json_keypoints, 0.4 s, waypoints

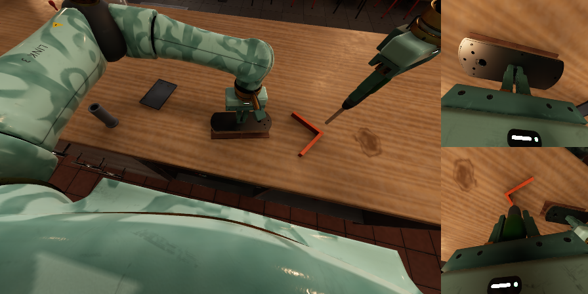R 499 -254 226, 0 1 -100, -63 78 0, 35. L 474 12 67, 0 0 -100, -26 97 0, 7. Base. Camera 170 13 485, 40 9 -91, 23 -97 0
{"right": {"points": [498.2, -254.3, 345.7, 516.0, -274.9, 225.6, 481.4, -232.4, 225.7]}, "left": {"points": [473.4, 12.1, 186.6, 470.2, 25.1, 66.6, 477.1, -1.2, 66.6]}, "base": [0.0, 0.0, 0.000]}

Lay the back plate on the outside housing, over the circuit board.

{"right": {"points": [498.3, -254.1, 346.5, 512.9, -270.8, 226.5, 484.6, -236.1, 226.5]}, "left": {"points": [473.4, 12.4, 184.5, 468.1, 32.6, 64.5, 478.9, -8.2, 64.6]}}
